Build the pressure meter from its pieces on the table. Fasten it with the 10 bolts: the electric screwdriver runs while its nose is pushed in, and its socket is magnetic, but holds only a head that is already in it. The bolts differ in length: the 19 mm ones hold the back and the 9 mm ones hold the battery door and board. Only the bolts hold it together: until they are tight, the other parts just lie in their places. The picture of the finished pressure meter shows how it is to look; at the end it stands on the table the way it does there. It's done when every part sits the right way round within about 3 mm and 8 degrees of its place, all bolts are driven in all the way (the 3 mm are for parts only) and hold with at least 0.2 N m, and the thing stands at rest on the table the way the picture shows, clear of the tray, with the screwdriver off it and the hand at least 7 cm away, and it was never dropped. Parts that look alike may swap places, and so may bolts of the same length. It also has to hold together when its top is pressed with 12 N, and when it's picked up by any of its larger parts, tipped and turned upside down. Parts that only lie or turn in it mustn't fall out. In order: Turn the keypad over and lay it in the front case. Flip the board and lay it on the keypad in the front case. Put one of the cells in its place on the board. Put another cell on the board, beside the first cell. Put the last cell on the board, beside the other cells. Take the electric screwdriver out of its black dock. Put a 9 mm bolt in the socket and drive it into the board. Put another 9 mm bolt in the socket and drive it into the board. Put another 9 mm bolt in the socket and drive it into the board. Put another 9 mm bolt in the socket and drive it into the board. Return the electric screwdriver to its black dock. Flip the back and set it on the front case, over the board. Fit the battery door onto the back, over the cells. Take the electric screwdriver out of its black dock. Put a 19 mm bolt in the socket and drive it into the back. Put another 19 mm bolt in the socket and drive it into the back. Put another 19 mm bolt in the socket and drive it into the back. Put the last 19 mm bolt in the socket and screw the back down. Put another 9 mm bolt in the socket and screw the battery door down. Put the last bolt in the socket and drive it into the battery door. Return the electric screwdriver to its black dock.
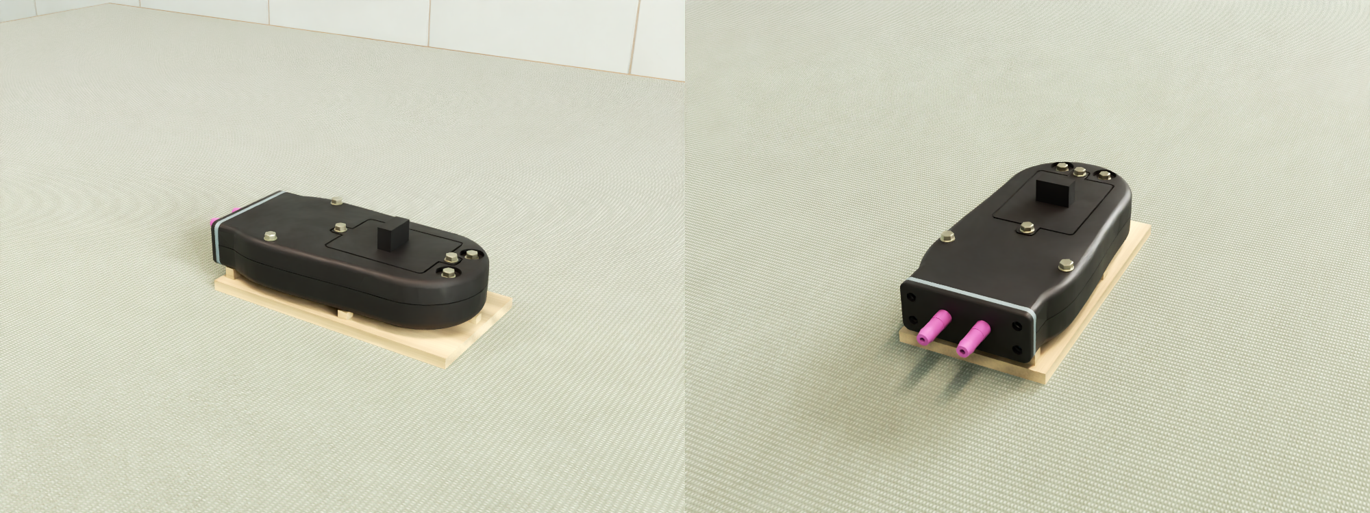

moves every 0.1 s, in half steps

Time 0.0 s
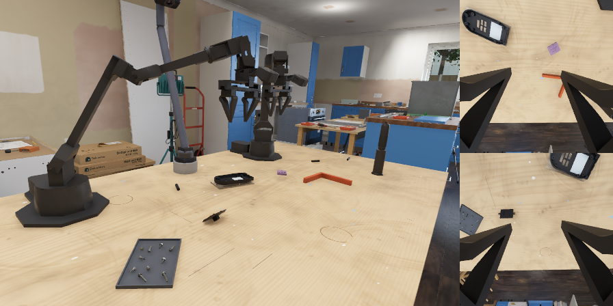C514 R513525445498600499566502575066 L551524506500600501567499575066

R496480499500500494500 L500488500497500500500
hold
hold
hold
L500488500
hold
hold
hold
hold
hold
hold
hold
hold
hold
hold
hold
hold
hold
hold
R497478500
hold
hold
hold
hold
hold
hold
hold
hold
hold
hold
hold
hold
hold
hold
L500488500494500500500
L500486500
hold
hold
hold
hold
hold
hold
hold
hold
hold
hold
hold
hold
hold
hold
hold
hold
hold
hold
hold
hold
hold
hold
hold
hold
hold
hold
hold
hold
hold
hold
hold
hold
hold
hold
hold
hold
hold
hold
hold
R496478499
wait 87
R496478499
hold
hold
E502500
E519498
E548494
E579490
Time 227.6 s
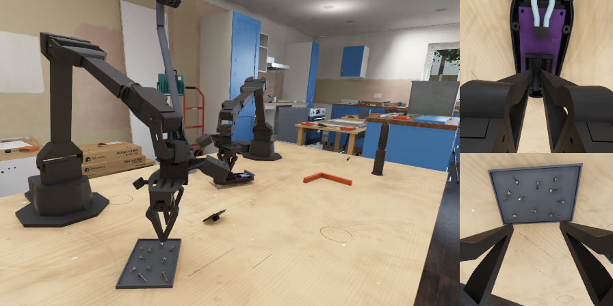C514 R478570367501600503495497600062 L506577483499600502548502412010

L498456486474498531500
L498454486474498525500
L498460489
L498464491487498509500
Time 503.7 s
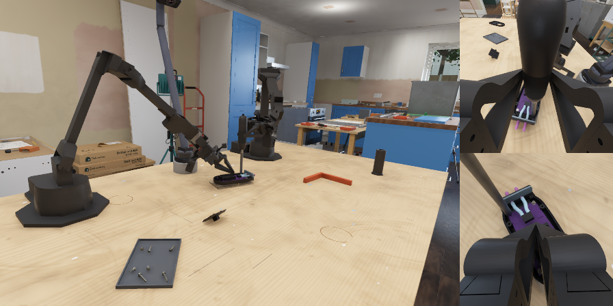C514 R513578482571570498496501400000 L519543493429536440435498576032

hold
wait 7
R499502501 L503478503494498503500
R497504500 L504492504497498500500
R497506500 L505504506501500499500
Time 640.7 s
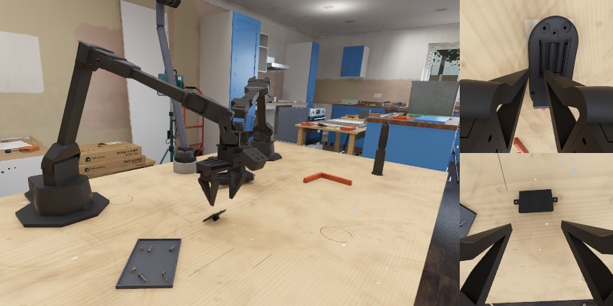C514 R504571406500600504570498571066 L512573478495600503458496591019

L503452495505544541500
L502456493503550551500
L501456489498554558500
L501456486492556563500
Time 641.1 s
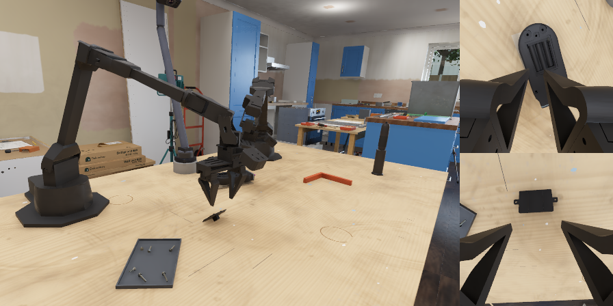C514 R504571406500600504570498571066 L513569479470595512492485598019

L502450482484556566500
L505444479475554568500
L509436474465552569500
L513432470459546569500
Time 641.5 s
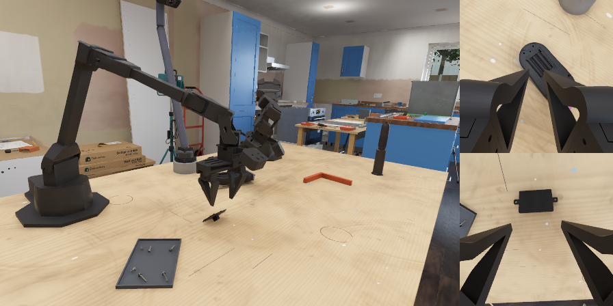C514 R504571406500600504570498571066 L513562477443580516526500597019

L519432467455542567500
L523432466451538565500
L529434466446532562500
L534434467443528559500
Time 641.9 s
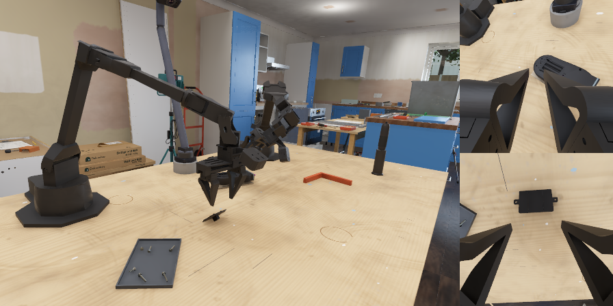C514 R504571406500600504570498571066 L516555473423563513540530586019

L540432467439522557500
L546428467435520556500
L551426467429514555500
L557424468425510554500
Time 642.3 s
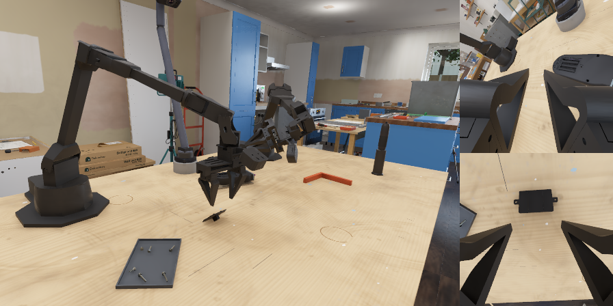C514 R504571406500600504570498571066 L523546468408538506533572561019

L566422468421506552500
L573422470418502549500
L574424474420498545500
L572430479426494540500
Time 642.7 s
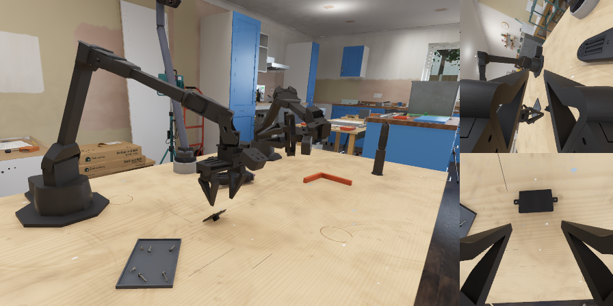C514 R504571406500600504570498571066 L533537464401513497512596525019

L560440484439492531500
L549450489453492523500
L530458495468496515500
L516462499480498507500
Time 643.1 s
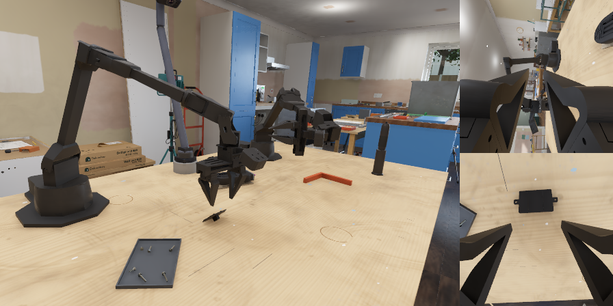C514 R504571406500600504570498571066 L540532462400500492500600503019

L504466502
hold
L501472501
hold
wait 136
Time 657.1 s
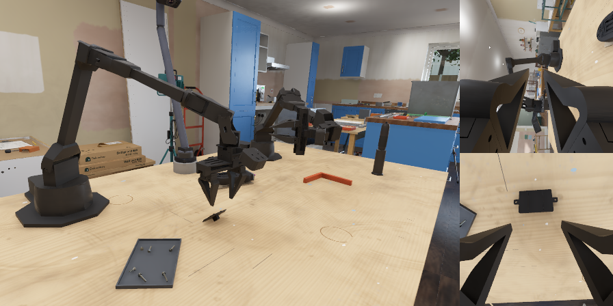C514 R504571406500600504570497571066 L540532462400499492499600502019

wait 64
R503490503500500497500
R498502507501500499500
R494516511501500501500
R489528515503500503500
R488536516503502503500
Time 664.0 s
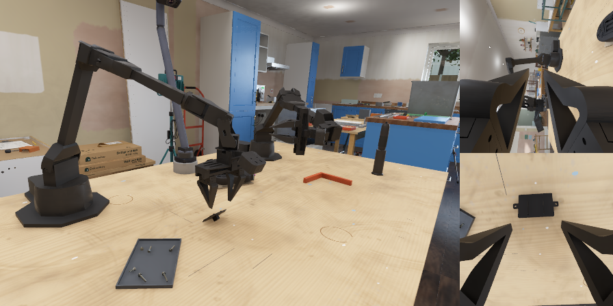C514 R503573407499600504570498571066 L540532462400499492499600502019

R489542515503502503500
R491540511
R495536507
R497528505
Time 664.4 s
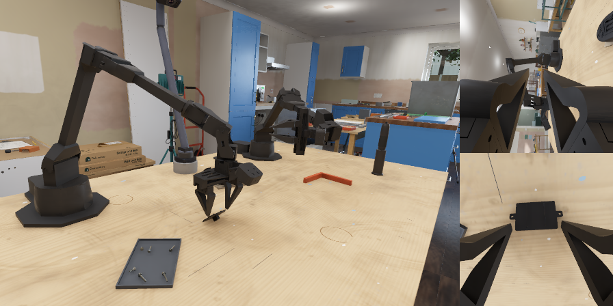C514 R501580408497600505571498571066 L540532462400499492499600502019

R498518504
R500510503
hold
R504494502500500497500
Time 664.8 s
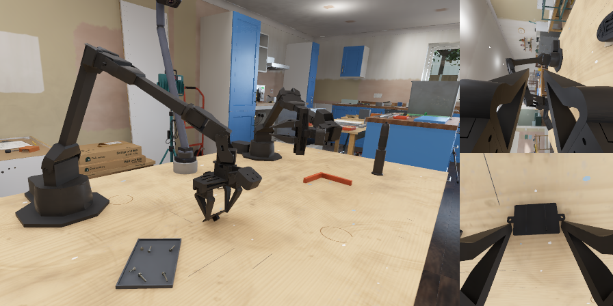C514 R501582409497600505571498571066 L540532462400499492499600502019

R507484499500500494493
R509480498
R509480498499500493493
R509480498499500493493
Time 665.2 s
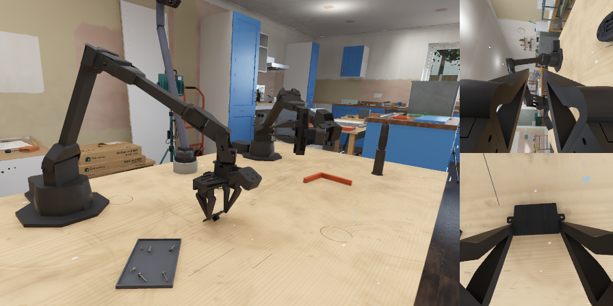C514 R501582409497600506571498571057 L540532462400499492499600502019

hold
hold
hold
R509480498499500493493
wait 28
R510474499
R514460498499500490500
R516446499
R516432499
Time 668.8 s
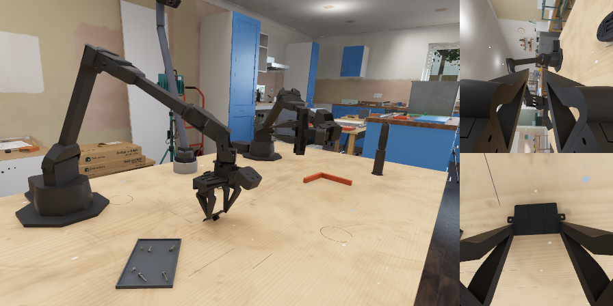C514 R501582409497600506571498571056 L540532462400499492499600502019

R517416504502498487500
R516404515506496486500
R515398532515492484500
R515400556527488482500
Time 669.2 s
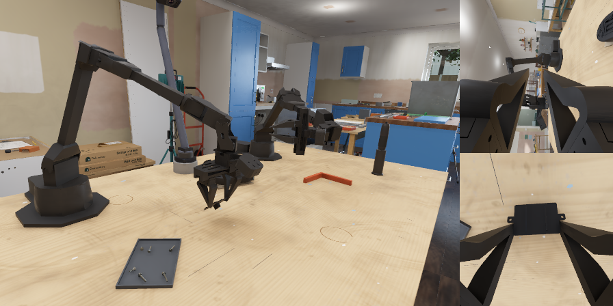C514 R501575410498600509570495572056 L540532462400499492499600502019

R515408583538482477500
R514420611551478473500
R515426628560478468500
R514426635566480465500
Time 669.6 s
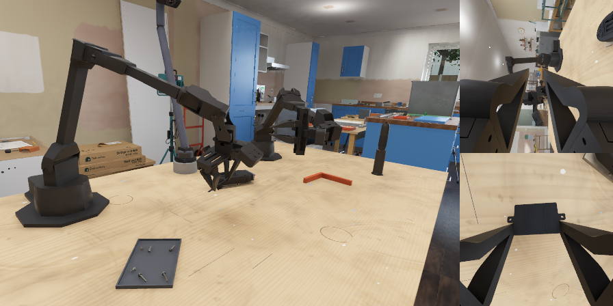C514 R503567425504594533560472574056 L540532462400499492499600502019

R518420631566482460500
R524408623565486455500
R530396615564492451500
R535388608565498450500
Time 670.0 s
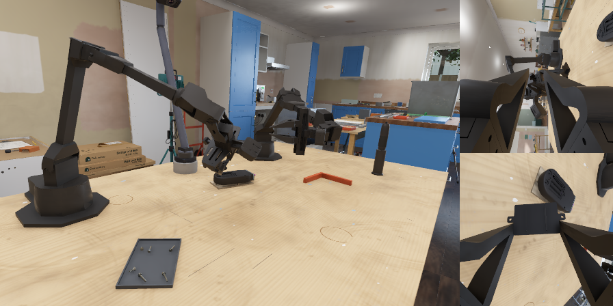C514 R506558444515575564545437563056 L540532462400499492499600502019

R541388597565504447500
R552396585567512446500
R561400566568522444500
R570402542565534444500
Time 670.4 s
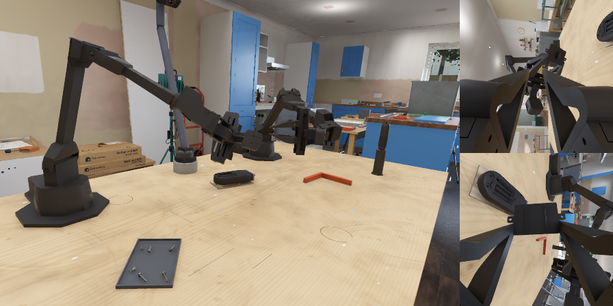C514 R514543459536537585522407531056 L540532462400499492499600502019

R573414515559544450500
R571430493551550458500
R562446479539546468500
R548462473528538478500
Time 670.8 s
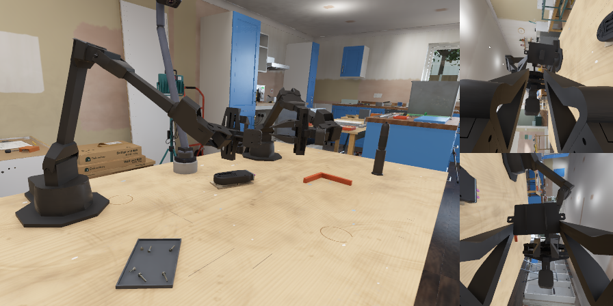C514 R525533459561504579503400503056 L540532462400499492499600502019

R532476476516528485500
hold
R507486493506510495500
R501476499503504495500
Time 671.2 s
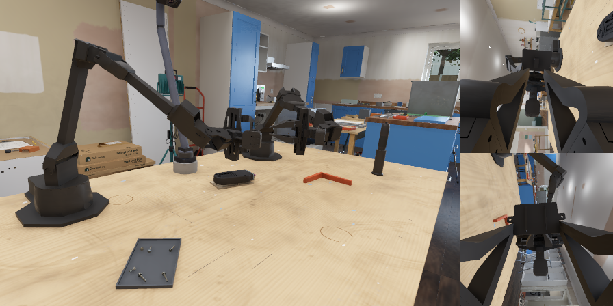C514 R528531456568497573499400497056 L540532462400499492499600502019

R500470500502502493500
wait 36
L497472503
L491466505492498500500
L481460506490498498500
L470458505
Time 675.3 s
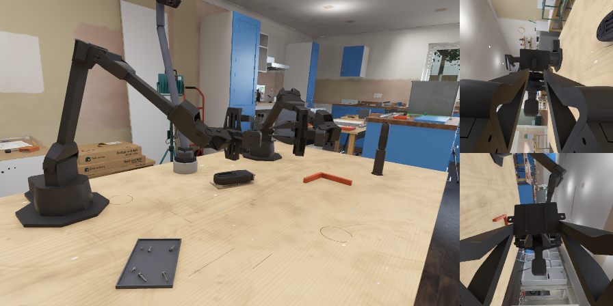C514 R528531456568497573499400497056 L539533462400499491499600502019

L457452506
L450448507489500497500
L446450508
L447452507
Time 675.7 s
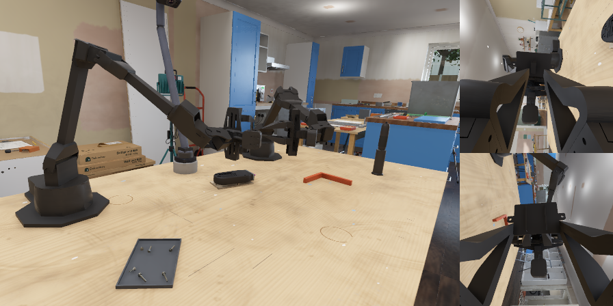C514 R528531456568497573499400497056 L533533462400500491500600503019

L453452507490500498500
L460452506
L468450507
L477450507
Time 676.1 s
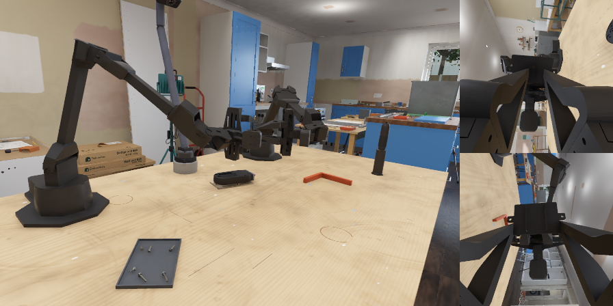C514 R528531456569497573499400497056 L529533461400501491500600503019

L477450507
hold
L477452507
L478458506
L480462505492502500493
hold
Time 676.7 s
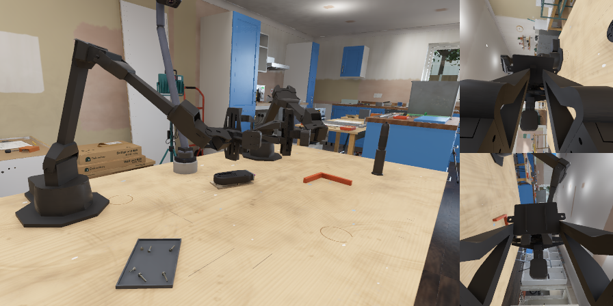C514 R528531456568498573499400498056 L529533461401500490500600503013

L480464505492502500493
L481466506492502500495
L481466506492502500497
L481466506490502498497
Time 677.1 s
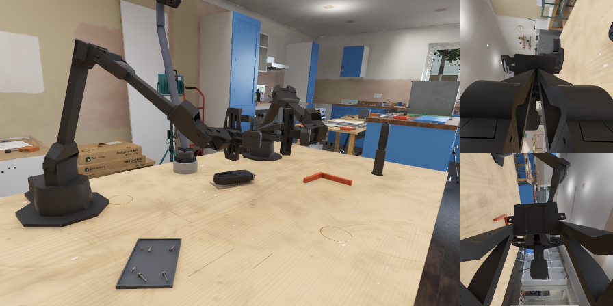C514 R528531456568498573499400498056 L529532461401500490500600503000

hold
R499468501
hold
hold
hold
hold
hold
hold
L483468508493504498500
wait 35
